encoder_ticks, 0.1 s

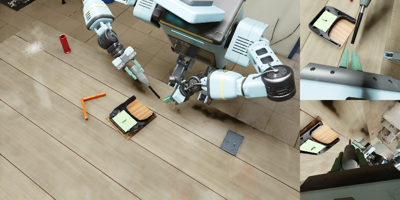R joints -13 127 35 129 -22 28 137, 401 -123 191, -1 76 -64, -87 31 39, 37. L joints -36 144 52 134 61 -27 -151, 395 39 100, 17 -58 -79, -98 -13 -12, 9. Torso joints 353. Base. Camera 1036 376 1062, -49 -34 -80, -56 83 -1
1899,3498,2442,3513,1801,2368,3603,37,1641,3690,2640,3577,2736,1742,330,9,353,0,0,2048

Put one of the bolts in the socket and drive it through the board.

1919,3469,2429,3498,1800,2411,3595,0,1683,3657,2621,3593,2801,1755,310,12,357,0,0,2048
